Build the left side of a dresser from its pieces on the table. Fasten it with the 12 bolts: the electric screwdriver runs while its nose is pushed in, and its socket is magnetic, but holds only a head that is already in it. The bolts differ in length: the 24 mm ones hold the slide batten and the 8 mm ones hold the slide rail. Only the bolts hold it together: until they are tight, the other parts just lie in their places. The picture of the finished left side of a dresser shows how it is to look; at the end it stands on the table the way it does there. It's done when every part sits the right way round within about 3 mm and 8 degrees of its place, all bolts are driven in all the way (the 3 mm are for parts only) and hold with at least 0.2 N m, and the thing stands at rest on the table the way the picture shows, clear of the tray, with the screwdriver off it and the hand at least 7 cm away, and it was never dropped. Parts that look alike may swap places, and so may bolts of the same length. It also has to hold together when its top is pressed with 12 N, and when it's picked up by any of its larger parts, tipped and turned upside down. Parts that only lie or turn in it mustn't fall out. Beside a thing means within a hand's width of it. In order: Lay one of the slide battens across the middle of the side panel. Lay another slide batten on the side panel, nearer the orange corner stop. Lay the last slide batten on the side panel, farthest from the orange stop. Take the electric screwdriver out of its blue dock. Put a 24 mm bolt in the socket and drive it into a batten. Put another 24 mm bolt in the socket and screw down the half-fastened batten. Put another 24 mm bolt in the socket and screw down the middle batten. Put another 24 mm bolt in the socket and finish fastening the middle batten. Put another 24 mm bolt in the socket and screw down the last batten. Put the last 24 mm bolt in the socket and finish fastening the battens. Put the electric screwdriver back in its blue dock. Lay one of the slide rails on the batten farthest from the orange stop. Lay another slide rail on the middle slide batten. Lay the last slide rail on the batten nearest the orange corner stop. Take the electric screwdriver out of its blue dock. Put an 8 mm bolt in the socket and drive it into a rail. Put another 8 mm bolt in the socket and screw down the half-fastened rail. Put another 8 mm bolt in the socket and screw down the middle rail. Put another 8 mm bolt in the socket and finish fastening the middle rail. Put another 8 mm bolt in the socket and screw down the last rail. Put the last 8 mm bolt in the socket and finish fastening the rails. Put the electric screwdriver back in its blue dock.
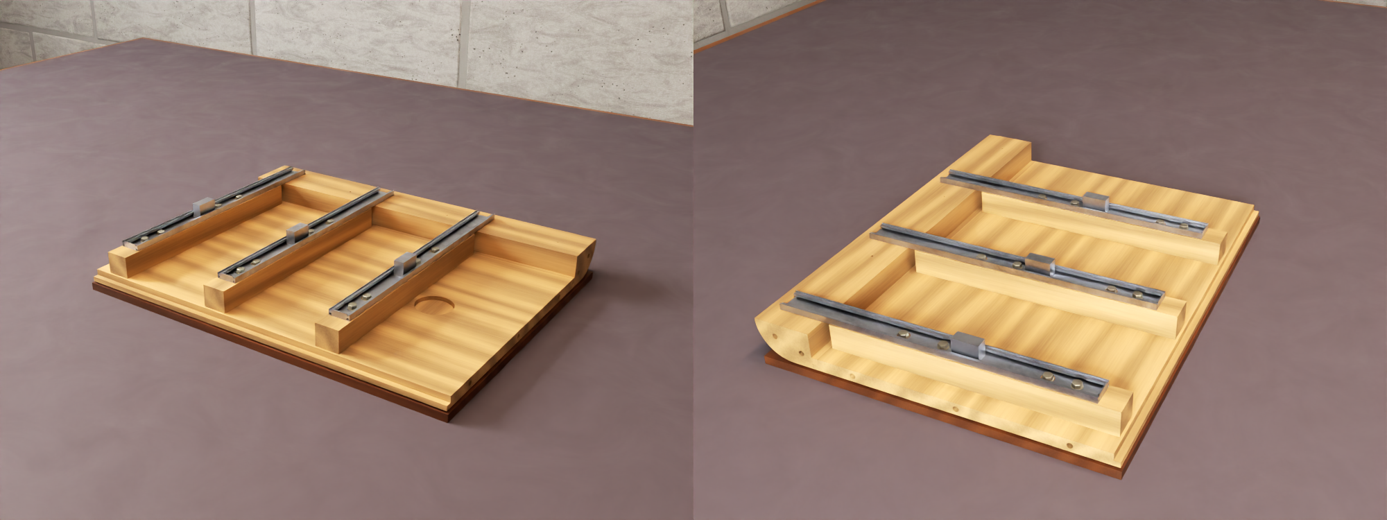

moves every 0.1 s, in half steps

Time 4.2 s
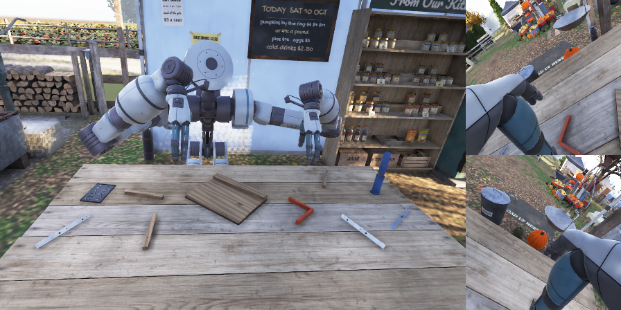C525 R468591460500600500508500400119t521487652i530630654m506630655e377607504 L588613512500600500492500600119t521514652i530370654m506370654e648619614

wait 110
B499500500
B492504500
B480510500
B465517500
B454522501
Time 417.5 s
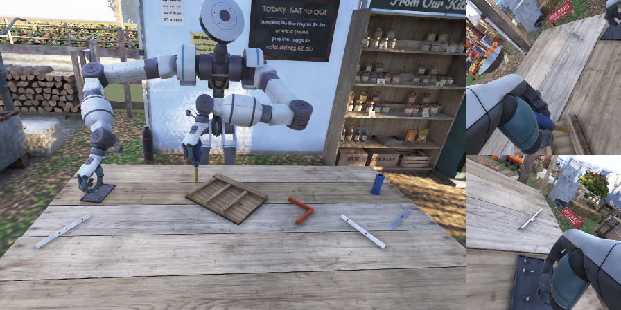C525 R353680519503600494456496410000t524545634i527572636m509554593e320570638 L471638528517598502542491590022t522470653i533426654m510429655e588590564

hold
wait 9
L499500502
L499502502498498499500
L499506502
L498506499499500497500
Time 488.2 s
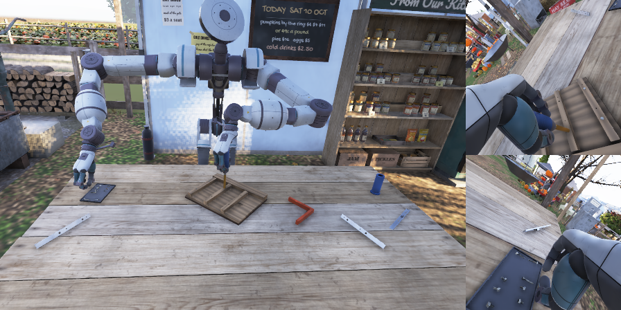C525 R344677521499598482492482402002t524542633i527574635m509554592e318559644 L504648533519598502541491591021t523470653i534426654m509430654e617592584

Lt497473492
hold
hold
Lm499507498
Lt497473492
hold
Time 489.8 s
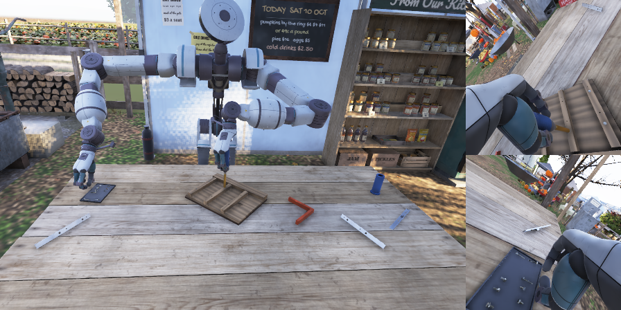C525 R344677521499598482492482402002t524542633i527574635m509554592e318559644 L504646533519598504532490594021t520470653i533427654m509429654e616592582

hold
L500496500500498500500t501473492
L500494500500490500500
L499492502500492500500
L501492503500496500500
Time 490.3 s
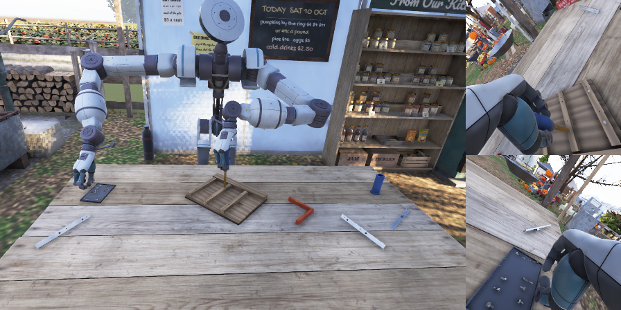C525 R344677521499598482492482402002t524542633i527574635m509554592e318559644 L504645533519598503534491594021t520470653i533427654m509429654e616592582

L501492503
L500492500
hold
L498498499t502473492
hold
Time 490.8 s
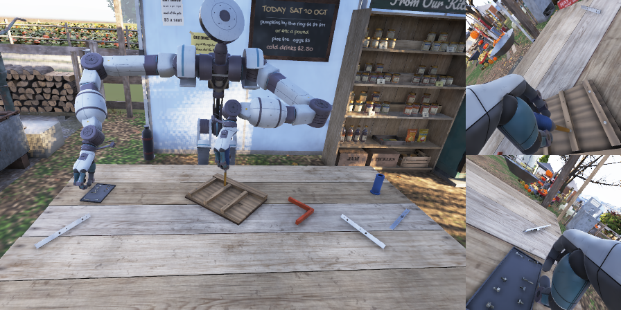C525 R344677521499598482492482402002t524542633i527574635m509554592e318559644 L504644533519598503533491594021t520470653i533427654m509429654e616592582

hold
Li497515494
hold
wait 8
Lt502473492
hold
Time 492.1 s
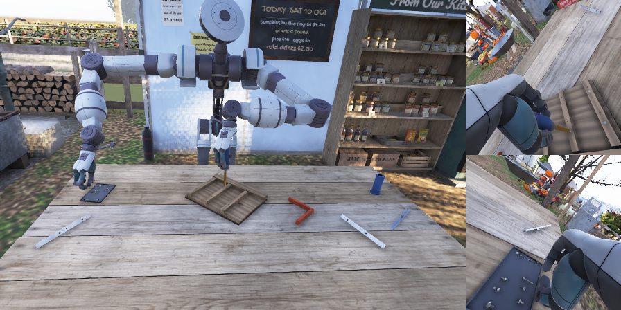C525 R344677521499598482492482402002t524542633i527574635m509554592e318559644 L504644533519598503533491594021t520470653i533426654m509429654e616592582

hold
hold
Lm500507498
hold
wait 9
Lt502473492
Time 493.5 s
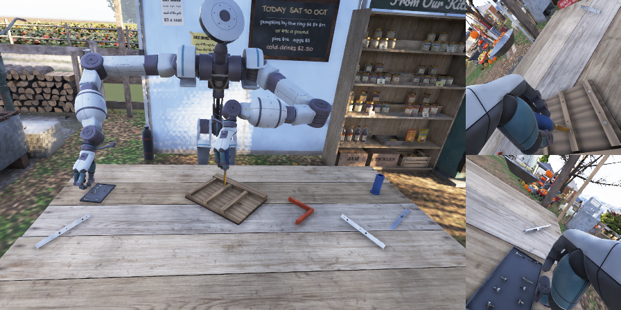C525 R344677521499598482492482402002t524542633i527574635m509554592e318559644 L504644533519598503533491594021t521470653i533426654m509429654e616592582

hold
hold
hold
hold
hold
hold
hold
hold
hold
hold
hold
hold
hold
hold
hold
Lt501473492
hold
hold
hold
hold
hold
hold
hold
hold
hold
hold
hold
hold
hold
hold
hold
hold
hold
hold
hold
hold
hold
hold
Lm500506498
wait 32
Lt500473492
hold
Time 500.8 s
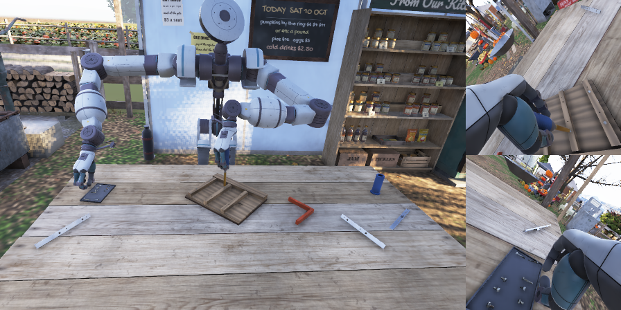C525 R344677521499598482492482402002t524542633i527574635m509554592e318559644 L504644533519598503533491594022t521470653i533426654m509430654e616592582

hold
hold
Lt501473492
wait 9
R506502500500498500500
R517508500500496500500
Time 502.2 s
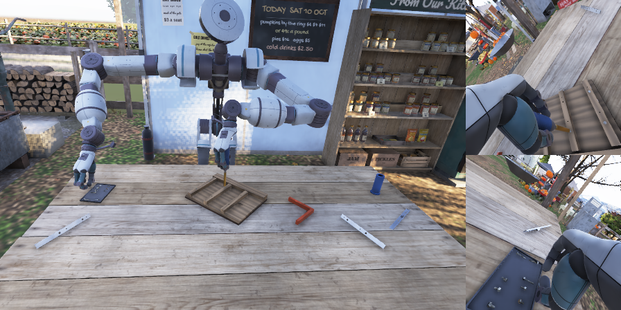C525 R345677521499598482492482402002t524542633i527574635m509554592e318559644 L504644533519598503533491594021t521470653i533426654m509430654e616592582

R529514498500494500500
R536518497500494500500
R534520496500494500500 Li498516494
R522520498
R509518499500498500500
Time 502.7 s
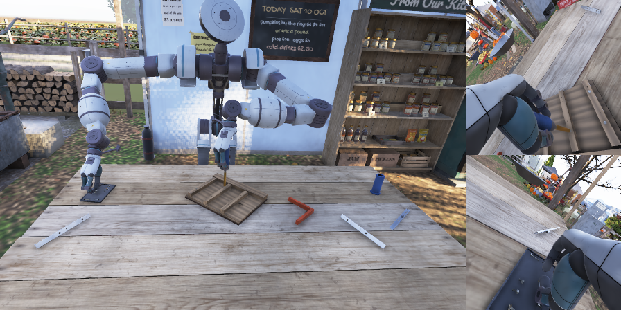C525 R352681521500598482496482402002t524542633i527574635m509554592e319563641 L504644533519598503533491594021t521470653i534427654m509429654e616592582

R502516501
R501512498
R500506494
R501500487
R501500486
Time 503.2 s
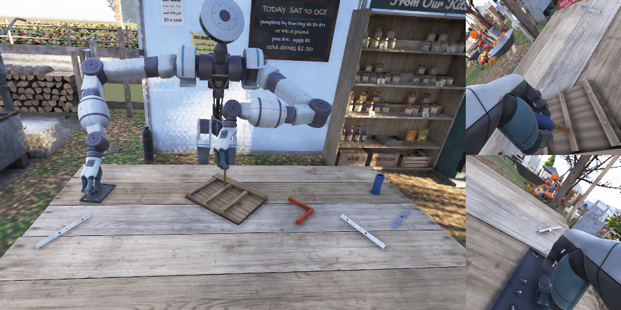C525 R352684519500598482497482402002t524542633i527574635m509554592e319566640 L504644533519598503533491594021t521470653i534427654m509429654e616592582

R501502487
R500502489
R501492492
R501482498
R497474503500502500500 Lt502473492
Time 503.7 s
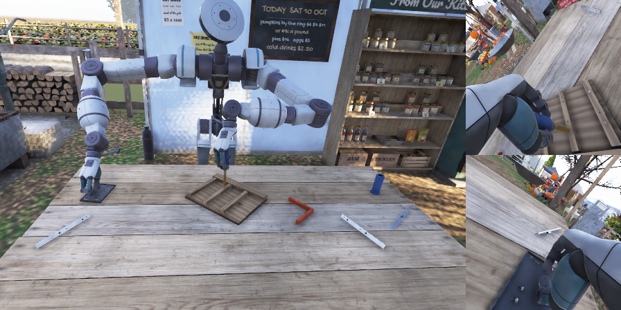C525 R352682517500598482497482402002t524542633i527574635m509554592e319566639 L504644533519598503533491594021t521470653i534427654m509429654e616592582

R493472506500508500500
R490480509503516497500
R485490511506524496500
R482500512507532494500
R481502514509536495500
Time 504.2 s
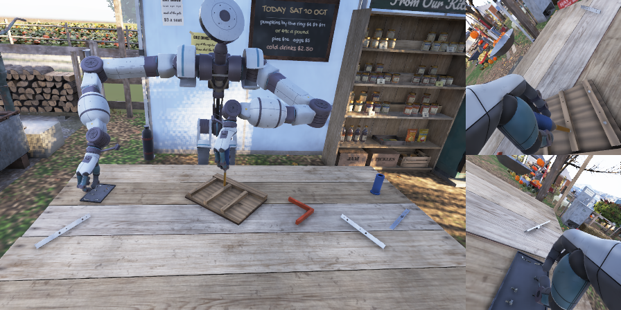C525 R349679520500599486477486404002t524542633i527574635m509554592e319563641 L504644533519598503533491594021t521470653i534427654m509429654e616592582

R479504515509536495500t500501500
R478502517509536495500t500503499i500498499
R481502516509534495500t500505498i500496498m500500497
R485502511506528496500t501506498i501495498m500499496
R488502508505520498500
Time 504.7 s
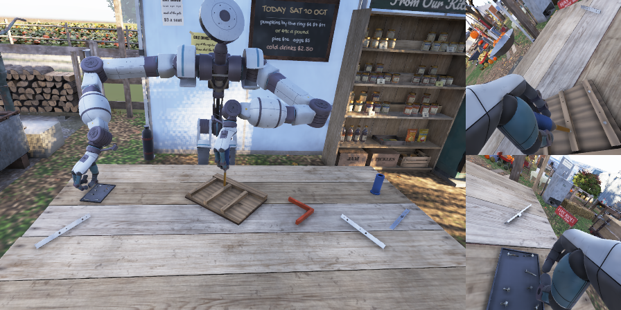C525 R345679523502600492452494413000t524546632i527571634m509554590e319564641 L504644533519598503533491594021t521470653i534427654m509429654e616592582

R491502505503514497500t500503499m500500496
R494498504503508499500t500502500i500498500m500500496
Rt499496502i499502502m500501505 Li496516493
hold
Rm500500503
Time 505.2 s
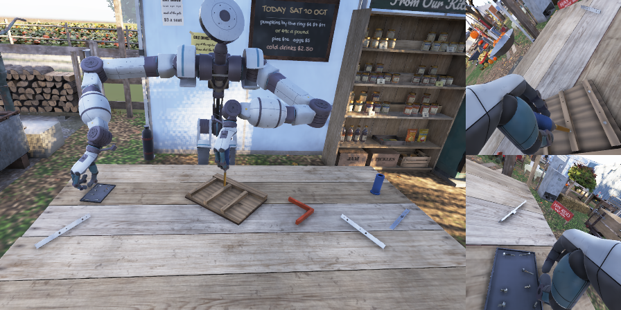C525 R343679524502600493446496416000t524546632i527571635m509554591e319564640 L504644533519598503533491594022t521470653i533426654m509430654e616592582

Rm500501502 Li498516494
hold
hold
hold
hold
hold
hold
Li497517493
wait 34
R503502499
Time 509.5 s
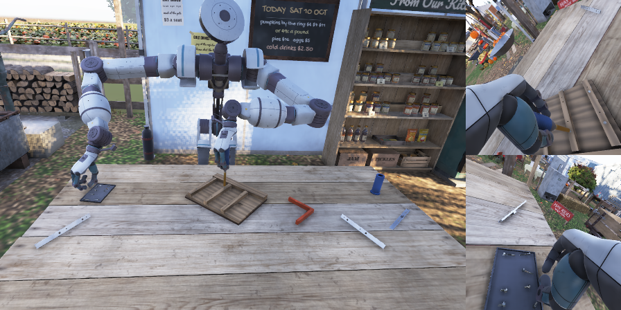C525 R343679524502600494446496416000t524545633i527571635m509555593e319564640 L504644533519598503533491594021t521470653i533426654m509429654e616592582

R509508493
R519514486
R524518482
R527518481
R521516485
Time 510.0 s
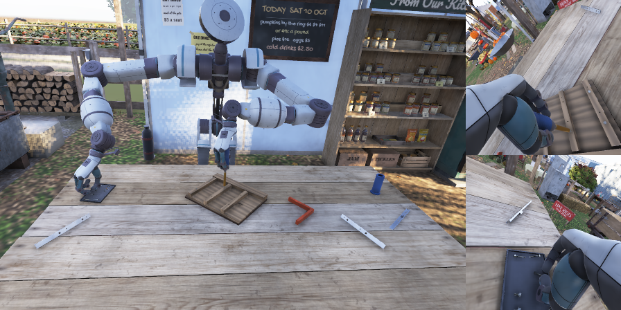C525 R349683521502600494446496416000t524545633i527571635m509555593e320569637 L504644533519598503533491594021t521470653i533426654m509429654e616592582

R511514489
R504512495
R501512498
hold
hold
hold
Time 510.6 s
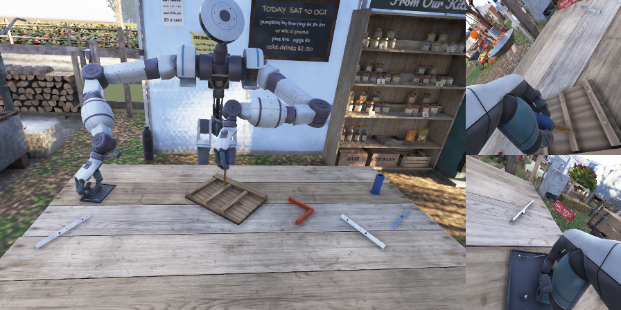C525 R349685520502600493446496416000t524545633i527571635m509555593e321572635 L504644533519598503533491594021t521470653i533426654m509429654e616592582

Ri500501501
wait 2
Rt500501501i500499501
Rt500504501i500496501
Ri500495500
Rt500504500i500495500
Rt500499500i500499500
Rt500502499i500498499m500500498
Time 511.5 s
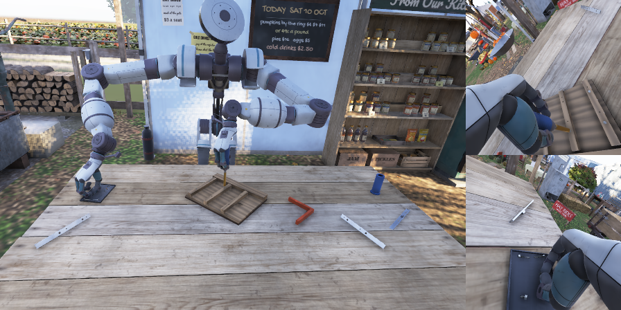C525 R349685519502600493446496416000t524549633i528566635m509555593e321572635 L504644533519598503533491594021t521470653i533426654m509429654e616592582

Rt501503499i501498499m500499496
R502502501
R502500501m500500496
R502498501m500500496
R500496500t500501499i500497498m500500496
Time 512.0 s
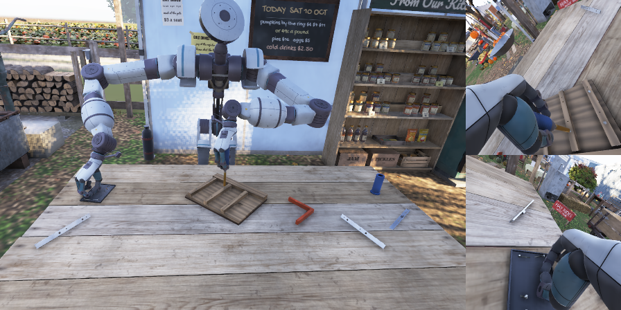C525 R350685520502600494446496416000t524550633i528566635m509554587e321571635 L504644533519598503533491594021t521470653i533426654m509429654e616592582

R500494500m500500496
R500494500m500500496
Ri500497499m500501497
Rt500502499
hold
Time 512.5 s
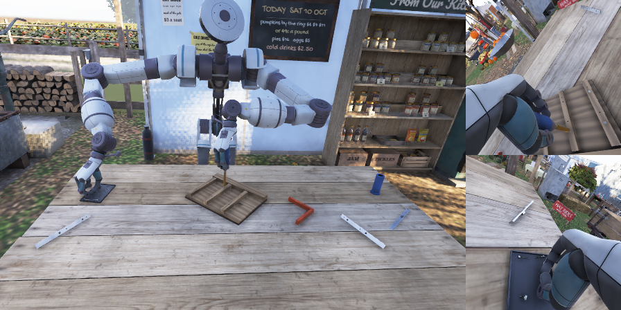C525 R350684519502600494446496416000t524549633i528565635m509555582e320571635 L504644533519598503533491594021t521470653i533426654m509429654e616592582

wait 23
Lt502472492
hold
hold
hold
hold
hold
hold
R500498500 L499496502
R500484500 L499484502
R502468501 L497470501
R510450502499500497500 L487454499500506500500
R523444501499498491500 L474446500500512500500
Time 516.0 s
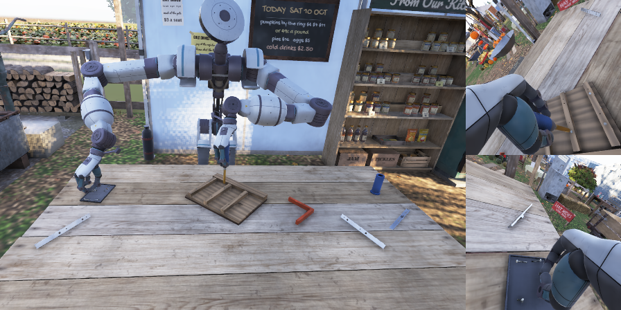C525 R350679520503600493446496416000t524549633i528565635m509555582e320568637 L503639533519598503535491593021t521470653i533426654m509429654e615590581

R553458497497492481500 L454444497500522500500
R581480496497488471500 L438452493502532501500e465470464
R598494496494488465500 L425454488502538501500
R601494495495488464500 L422456486500538500500
R602500498495486464500 L421456488500538500500
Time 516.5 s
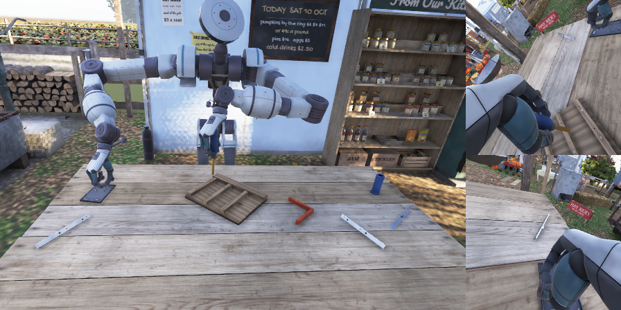C525 R368672519523597491452503412000t524549633i528565635m509555582e319566638 L490628531519598499556490582021t521470653i533426654m509429654e606583571

R600504497494486461500 L421454488500538500500e448470462
R600506499492488460500 L422450486501538503500
R598502498492488460500 L422448484501538503500
R596502502494490461500 L427452484502538501500
R590498501492490460500 L429454485500536500500
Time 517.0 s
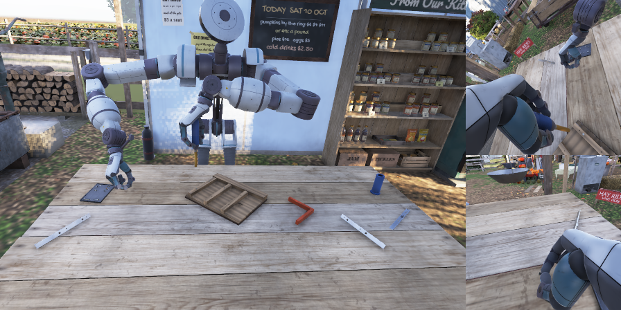C525 R398672519557582491466513407000t524549633i528565635m509555582e321572635 L468615526518598492582489556021t521470653i533426654m509429654e591576562

R586496506492492460500 L430456487499536502500e446474472
R582496509492492460500e508524486 L431458490501534503500
R581496507492492460500 L441466492501528503500
R579494501490494460500 L453480494500522500500
R572496507492494460500 L474502496500514500500
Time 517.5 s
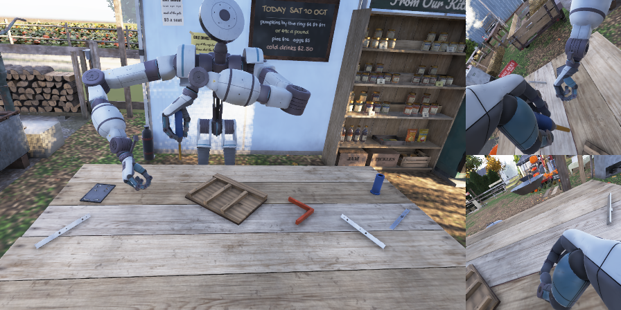C525 R418670520579560491477516404000t524549633i528565635m509555582e323580631 L452606523515598488594489533021t521470653i533426654m509429654e578571556

R566488511492496460500 L489510500
R556476510490496460500
R551476512492498460500e511546504
R546464508490498461500 L502498501
R546464510491500462500
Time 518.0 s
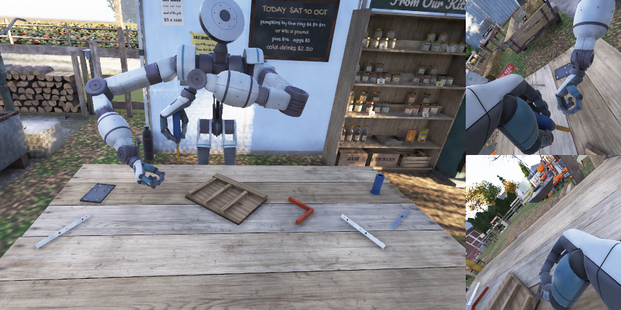C525 R436663523596526491487516402000t524549633i528565635m509555582e326591631 L450608523515598488595490529021t521470653i533426654m509429654e577572556

R542458508490500460500
R543460511492500460500
R541462510492500467500
R540464507493500474500
R540466503496500483500
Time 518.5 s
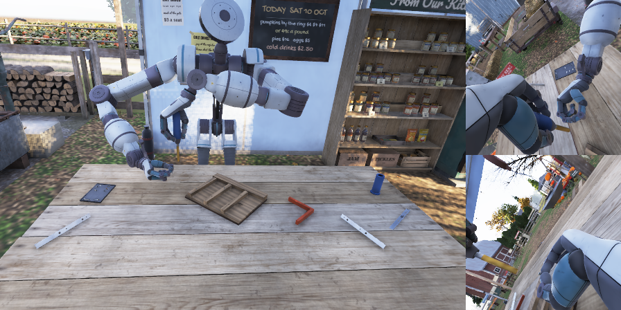C525 R445652525600498490491512401000t524549633i528565635m509555582e330601631 L450608523515598488595490529021t521470653i533426654m509429654e577572556

R539468498499500491500
R534474496
R523482496
R512490498
hold
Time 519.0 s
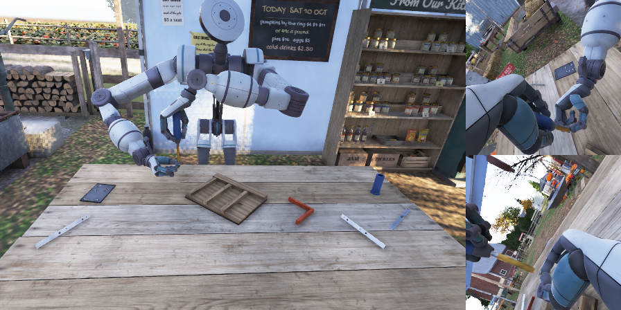C525 R453645524599492490491512401000t524549633i528565635m509555582e331604631 L450608523515598488595490530021t521470653i533426654m509429654e577572556

Rt501502499
hold
hold
hold
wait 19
L501498503
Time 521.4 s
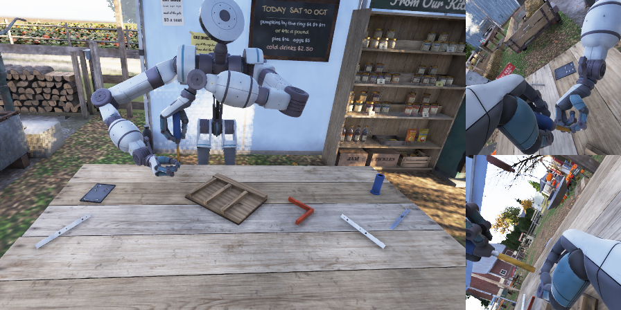C525 R453645524599492490491512401000t524549633i528565635m509555582e331604631 L450608523515598488595490530021t521470653i533426654m509429654e577572556

L506502502
L507506503
R500500500 L506508502
L502506501
L500506500
